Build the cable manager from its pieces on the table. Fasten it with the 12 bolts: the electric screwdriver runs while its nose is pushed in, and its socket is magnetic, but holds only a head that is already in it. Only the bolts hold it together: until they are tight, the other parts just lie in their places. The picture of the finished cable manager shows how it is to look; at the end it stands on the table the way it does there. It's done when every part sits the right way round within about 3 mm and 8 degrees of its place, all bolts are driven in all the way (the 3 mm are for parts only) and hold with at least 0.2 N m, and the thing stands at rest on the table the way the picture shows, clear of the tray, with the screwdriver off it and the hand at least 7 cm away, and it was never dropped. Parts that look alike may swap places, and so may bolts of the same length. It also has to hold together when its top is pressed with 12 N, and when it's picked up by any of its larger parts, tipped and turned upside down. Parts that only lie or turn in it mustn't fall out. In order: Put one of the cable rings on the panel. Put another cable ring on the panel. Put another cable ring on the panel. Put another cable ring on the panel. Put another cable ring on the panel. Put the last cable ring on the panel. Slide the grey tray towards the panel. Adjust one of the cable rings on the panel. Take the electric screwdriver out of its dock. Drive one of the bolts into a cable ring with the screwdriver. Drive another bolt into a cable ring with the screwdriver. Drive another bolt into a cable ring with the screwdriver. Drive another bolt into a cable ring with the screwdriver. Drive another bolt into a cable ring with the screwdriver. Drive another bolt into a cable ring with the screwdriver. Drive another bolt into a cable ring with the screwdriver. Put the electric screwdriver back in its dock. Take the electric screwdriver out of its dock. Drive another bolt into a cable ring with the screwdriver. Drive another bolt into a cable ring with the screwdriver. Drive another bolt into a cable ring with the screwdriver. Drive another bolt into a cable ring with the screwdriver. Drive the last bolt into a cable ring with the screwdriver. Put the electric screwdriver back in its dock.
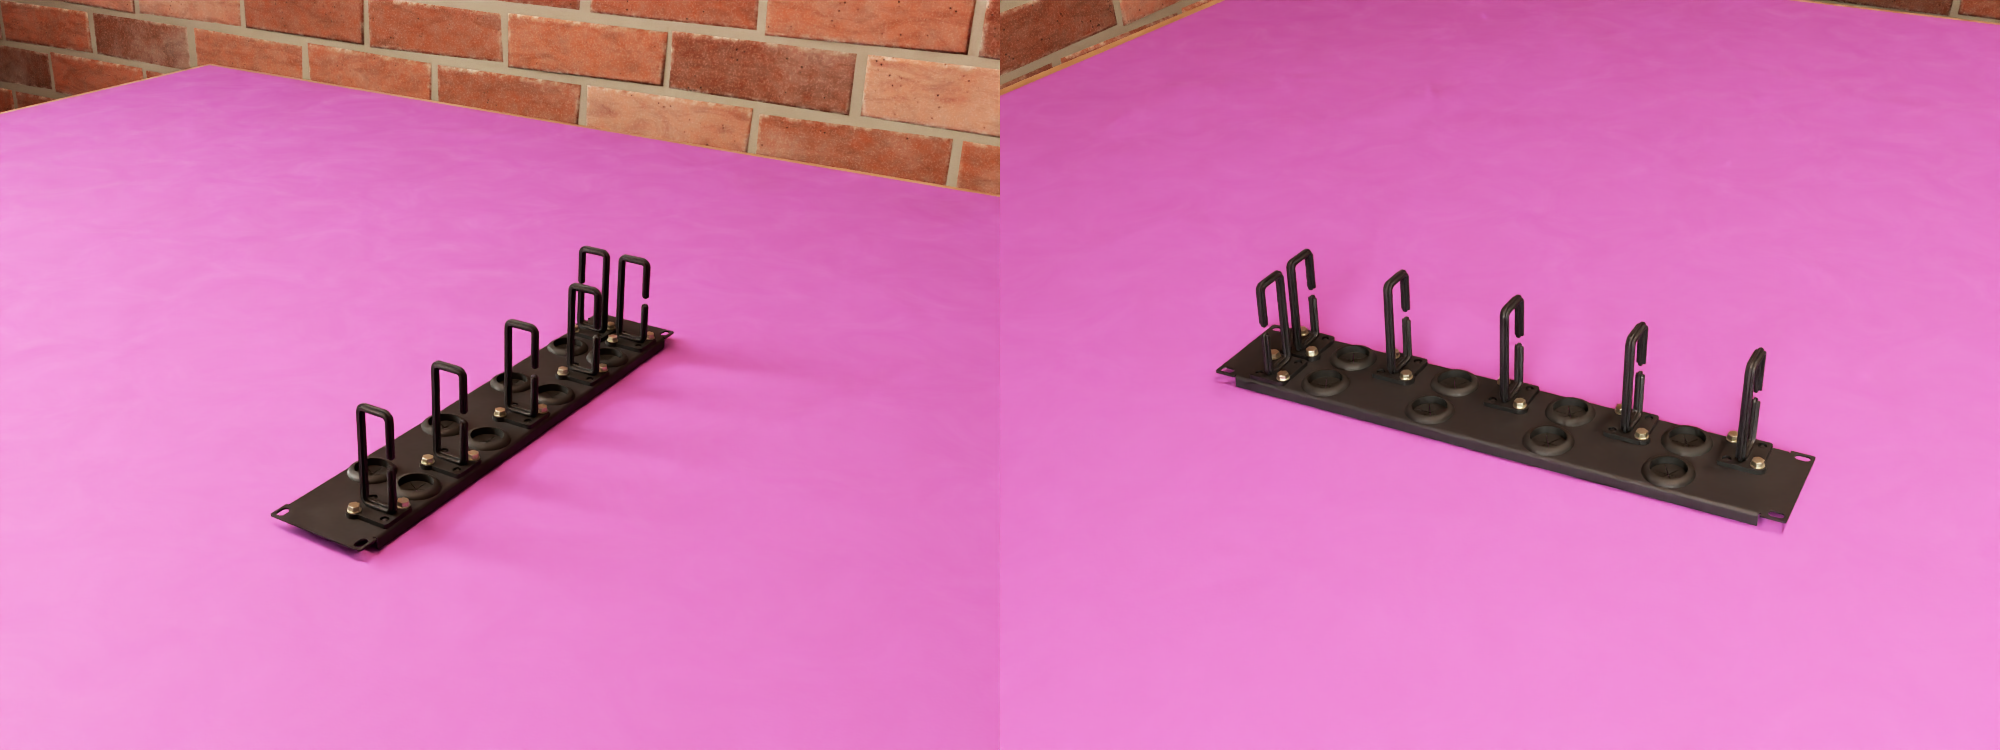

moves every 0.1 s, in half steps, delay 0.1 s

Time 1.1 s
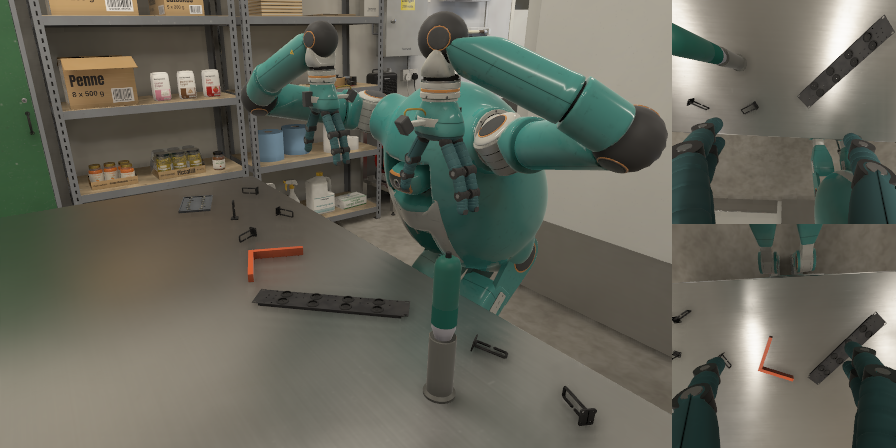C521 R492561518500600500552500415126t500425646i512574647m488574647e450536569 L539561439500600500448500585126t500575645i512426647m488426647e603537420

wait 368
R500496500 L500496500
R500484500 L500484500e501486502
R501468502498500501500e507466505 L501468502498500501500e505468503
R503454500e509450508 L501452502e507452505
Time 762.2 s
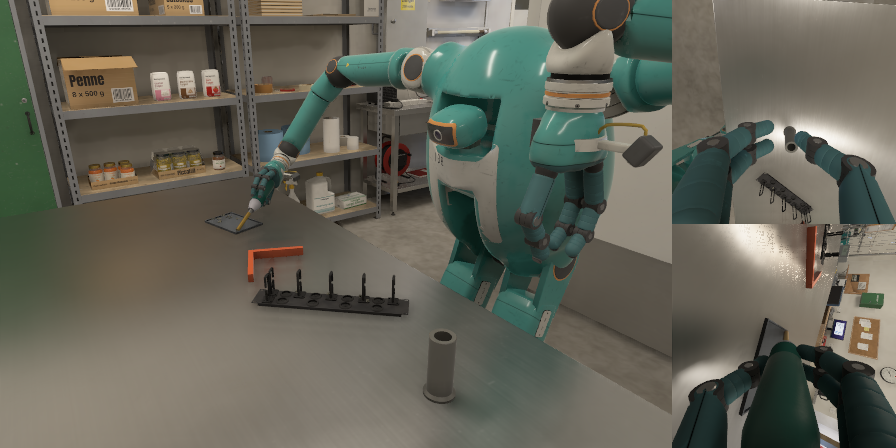C521 R441611588468542415506411454026t500477645i512521646m488520646e504526630 L559556372500600500415500448022t500520645i512481647m488482646e632507386

R502498496499502496500
R502496496488518463500
R500496497480528441500
R497496497475534432500
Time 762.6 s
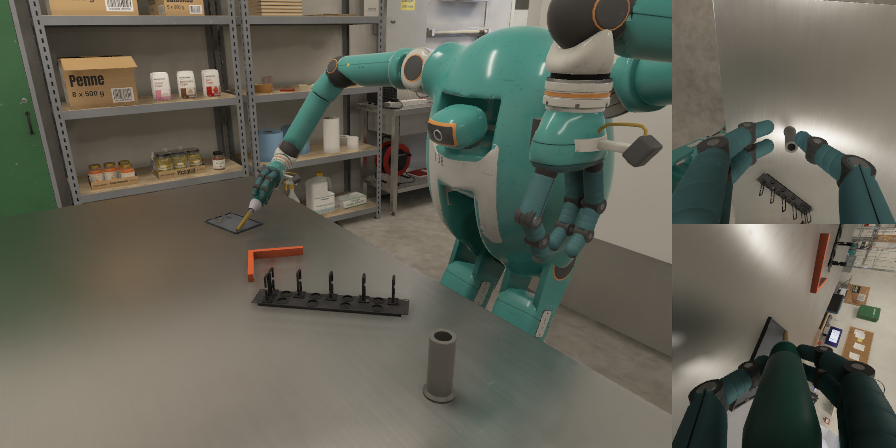C521 R442611588468542415508412454026t500477645i512521646m488520646e505526630 L559556372500600500415500448022t500520645i512481647m488482646e632507386

R499496496475534432500
R500498497477534431500
R499498498478530438500
R497502500
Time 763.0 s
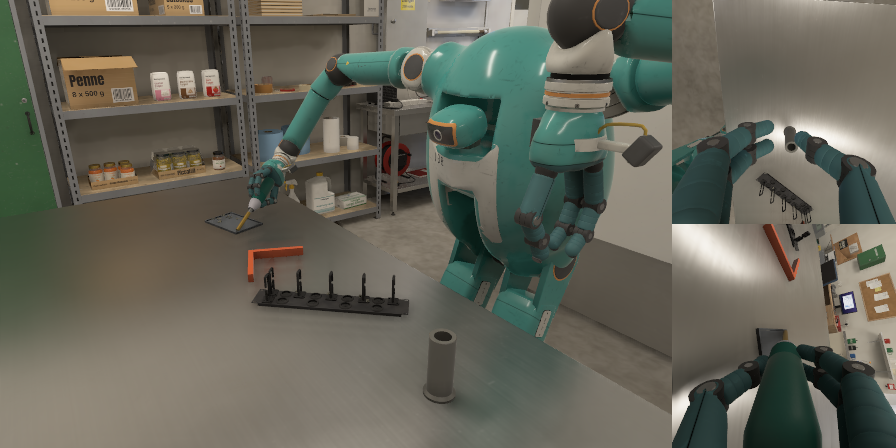C521 R442610588468543416455415474026t500477645i512521646m488520646e504524630 L559556372500600500415500448022t500520645i512481647m488482646e632507386

R497502500501498502500
R499502498514482533500
R500502500522472555500
R502502499523466566500
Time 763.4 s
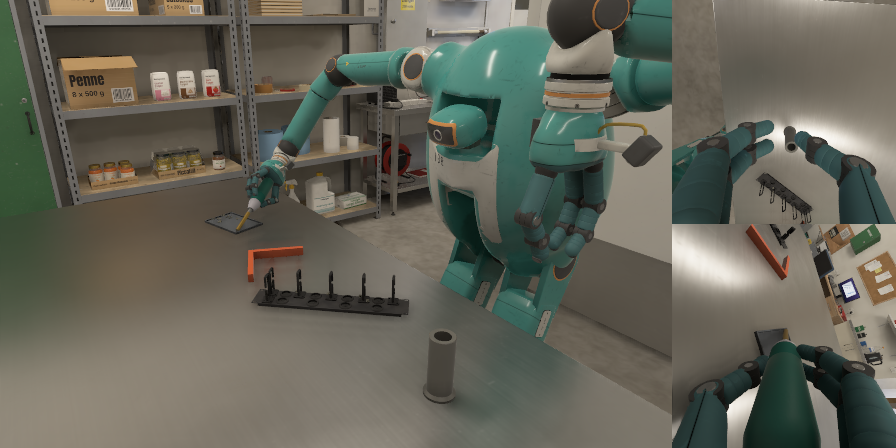C521 R441611588468543416451416477026t500477645i512521646m488520646e504525630 L559556372500600500415500448022t500520645i512481647m488482646e632507386

R503500497526466569500
R503500497527466571500
R500500497526466569500e499502498
R499498498524468561500
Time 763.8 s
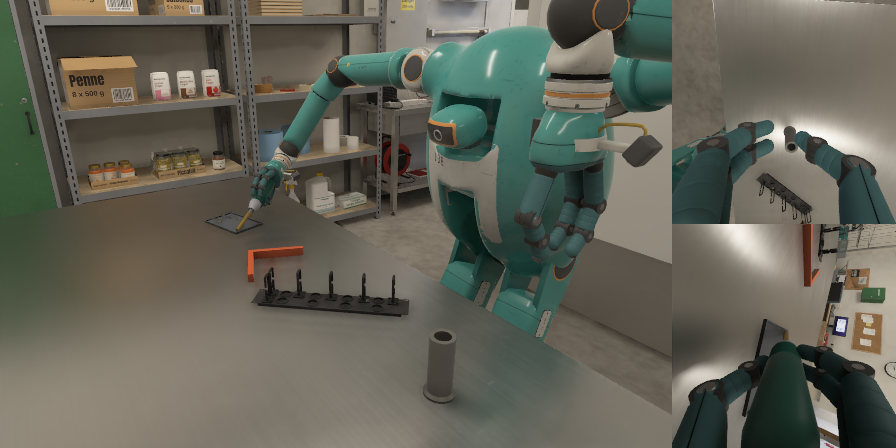C521 R442611588467542415503411455026t500477645i512521646m488520646e505526631 L559556372500600500415500448022t500520645i512481647m488482646e632507386

R497494500518476544500m500482494
R498494504506494513500
R497482505493510482500
R496472511484522456500
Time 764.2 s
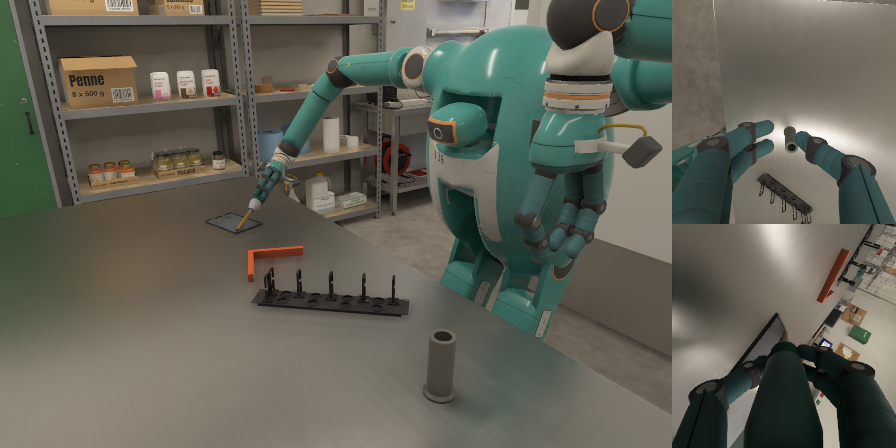C521 R441610588468542415537423448026t500477645i512521646m488520646e505526630 L559556372500600500415500448022t500520645i512481647m488482646e632507386

R496468514480528441500
R496472511480526444500
R498478507484520459500
R499486506491512476500
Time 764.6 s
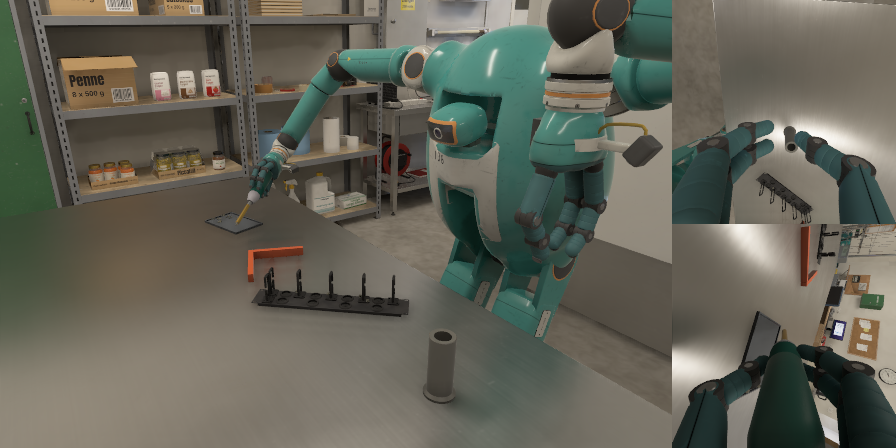C521 R441605591468542415497410456026t500477645i512521646m488520646e505521631 L559556372500600500415500448022t500520645i512481647m488482646e632507386

hold
R500498500
hold
hold
hold
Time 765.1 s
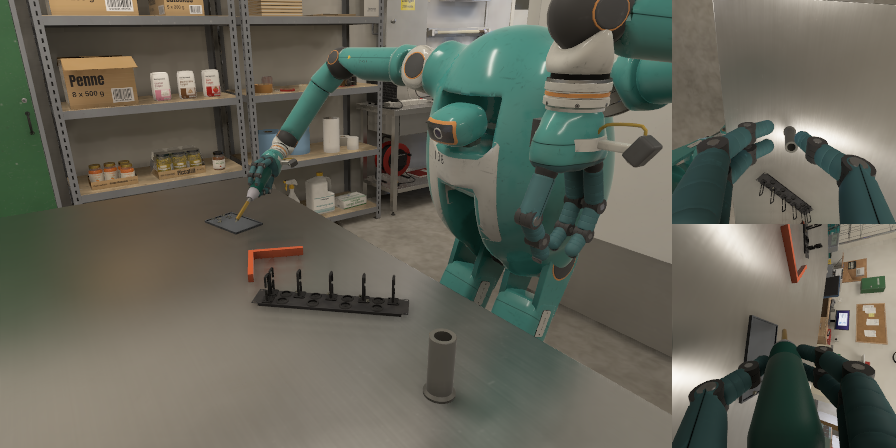C521 R440603591468542415485409460026t500477645i512521646m488520646e505520631 L559556372500600500415500448022t500520645i512481647m488482646e632507386

hold
hold
hold
hold
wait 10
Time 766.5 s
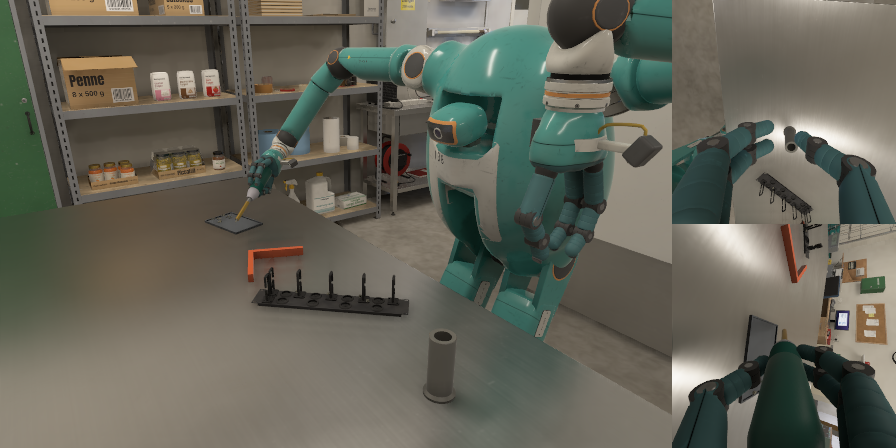C521 R440603591468542415485409460026t500477645i512521646m488520646e505520631 L559556372500600500415500448022t500520645i512481647m488482646e632507386

hold
hold
hold
hold
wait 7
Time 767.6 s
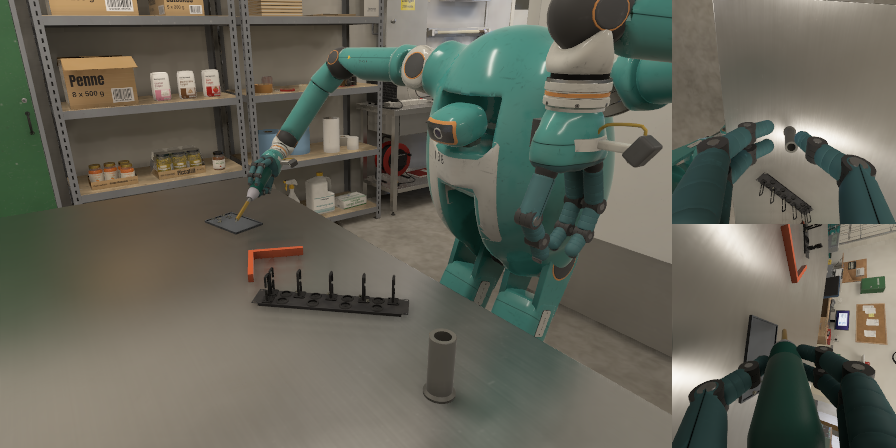C521 R440603591468542415485409460026t500477645i512521646m488520646e505520631 L559556372500600500415500448022t500520645i512481647m488482646e632507386

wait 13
Rt500529486
hold
hold
hold
hold
hold
hold
hold
hold
hold
hold
hold
hold
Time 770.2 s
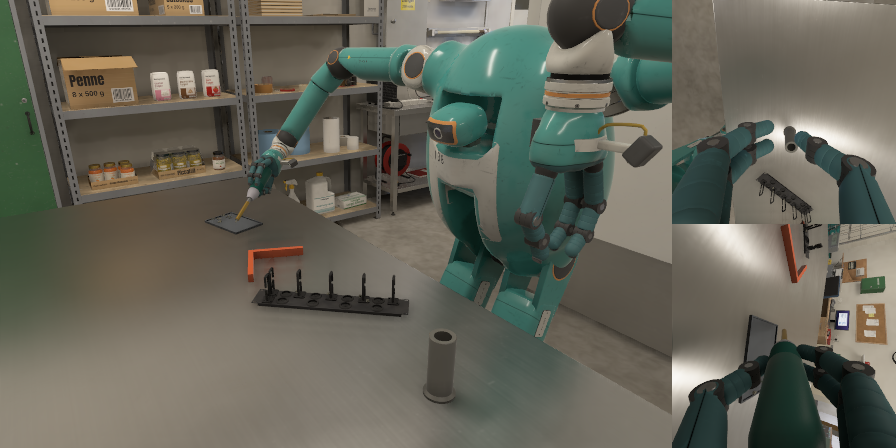C521 R440603591468542415485409460026t500478645i512521646m488520646e505520631 L559556372500600500415500448022t500520645i512481647m488482646e632507386

hold
hold
hold
hold
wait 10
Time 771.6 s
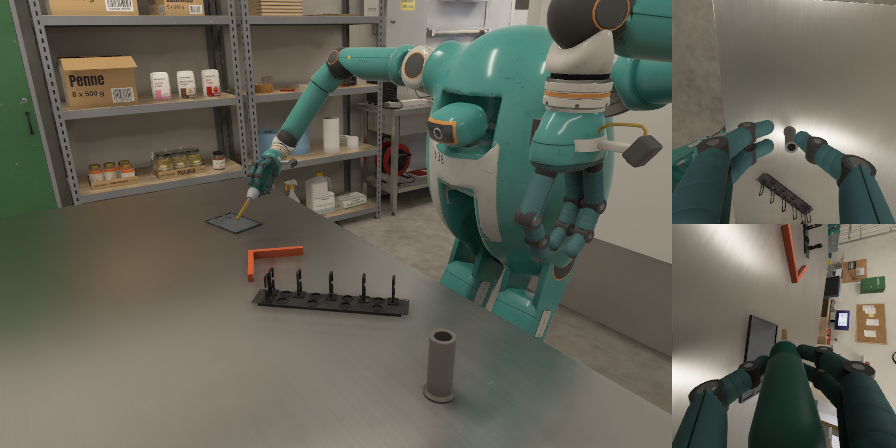C521 R440603591468542415485409460026t500478645i512521646m488520646e505520631 L559556372500600500415500448022t500520645i512481647m488482646e632507386

hold
hold
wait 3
R500498497499498498500
R502498490496492495500
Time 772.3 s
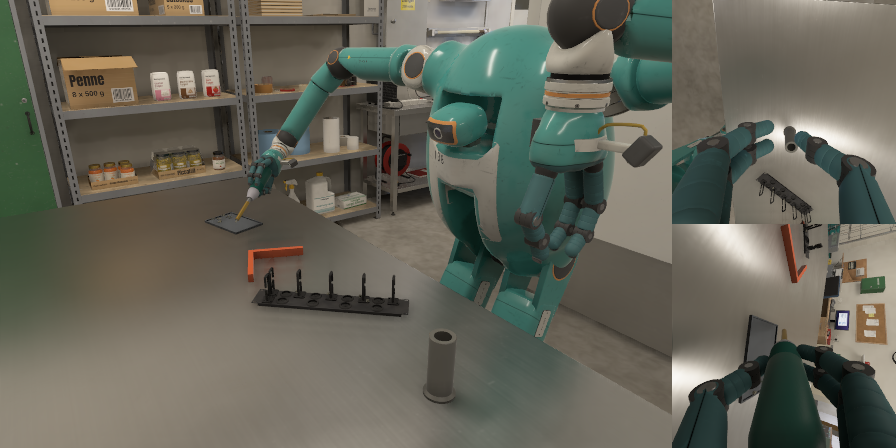C521 R440603591469542415485409461026t500478645i512521646m488520646e505520631 L559556372500600500415500448022t500520645i512481647m488482646e632507386

R505496481495484491500
R509494464491472486500
R514488447489460480500
R525480433491452476500
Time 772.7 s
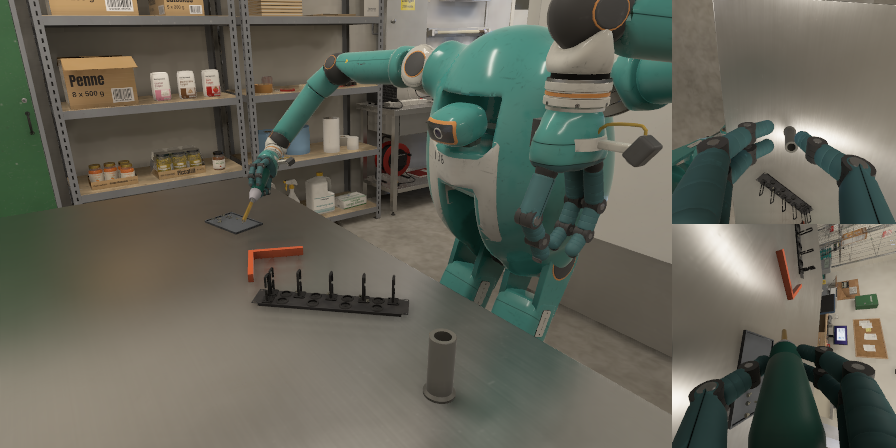C521 R442602585486539409484409463026t500478645i512521646m488520646e503524629 L559556372500600500415500448022t500520645i512481647m488482646e632507386

R533472424493448479500
R540466420496448483500
R543464420501450486500
R542464422505452491500
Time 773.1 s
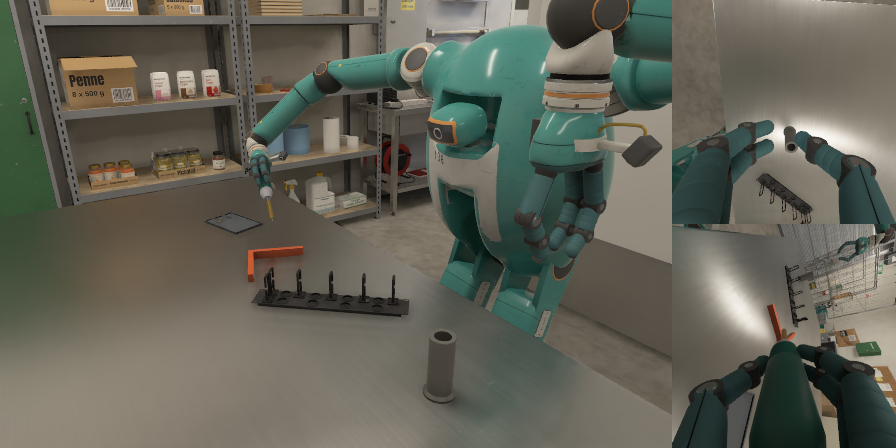C521 R451596569526535410485409460026t500478645i512521646m488520646e495529620 L559556372500600500415500448022t500520645i512481647m488482646e632507386

R540464420506454495500
R542462416509454498500
R544458415511456501500
R543456420512458505500
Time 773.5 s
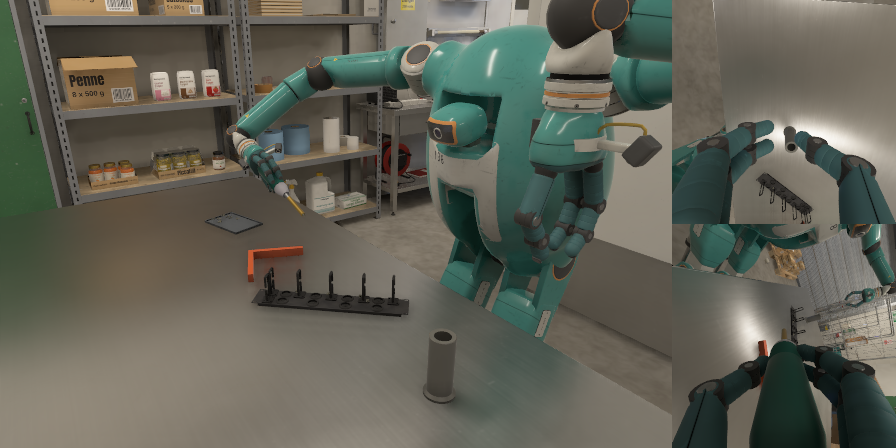C521 R461589552556539427498413452026t500478645i512521646m488520646e489526613 L559556372500600500415500448022t500520645i512481647m488482646e632507386

R543458420515458509500
R545462419516460513500
R542466419517464517500
R538468414515464521500
